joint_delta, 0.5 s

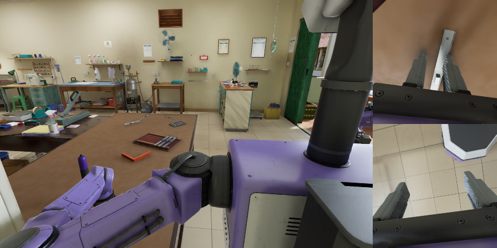R joints 155 45 12 112 -13 -100 55, 372 -330 176, -43 0 -91, 0 100 0, 94. L joints 92 140 70 126 50 91 98, 176 546 22, 0 0 -100, 69 73 -1, 30. Torso joints 680. Base. Camera -270 220 581, 94 11 -33, 11 -99 0

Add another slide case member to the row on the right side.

L507475503474505505496500 B500500500
